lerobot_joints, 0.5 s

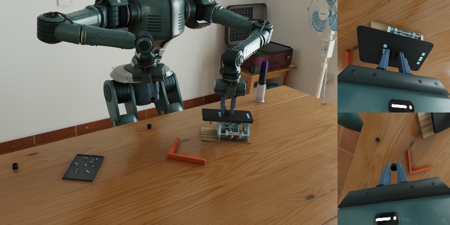R joints 90 65 -98 127 -89 72 -71, 351 -203 176, -1 22 -98, 74 66 14, 17. L joints 78 23 -94 91 -101 82 -147, 460 64 106, 0 0 -100, 59 81 0, 24. Torso joints 404. Base. Camera 1435 -905 688, -74 53 -40, 57 82 4
{"right_j1.pos": 89.8, "right_j2.pos": 65.3, "right_j3.pos": -98.3, "right_j4.pos": 127.4, "right_j5.pos": -88.7, "right_j6.pos": 72.3, "right_j7.pos": -71.5, "right_grip.pos": 15, "left_j1.pos": 78.4, "left_j2.pos": 23.2, "left_j3.pos": -93.8, "left_j4.pos": 91.2, "left_j5.pos": -100.9, "left_j6.pos": 82.3, "left_j7.pos": -147.3, "left_grip.pos": 22, "t1.pos": 404.3, "forward.pos": 0.0, "left.pos": 0.0, "turn_left.pos": 0.0}

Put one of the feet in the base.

{"right_j1.pos": 85.9, "right_j2.pos": 64.9, "right_j3.pos": -92.0, "right_j4.pos": 123.4, "right_j5.pos": -74.0, "right_j6.pos": 58.3, "right_j7.pos": -69.2, "right_grip.pos": 0, "left_j1.pos": 79.8, "left_j2.pos": 27.3, "left_j3.pos": -89.1, "left_j4.pos": 95.3, "left_j5.pos": -97.0, "left_j6.pos": 82.7, "left_j7.pos": -135.8, "left_grip.pos": 26, "t1.pos": 405.1, "forward.pos": -0.1, "left.pos": 0.2, "turn_left.pos": 0.0}
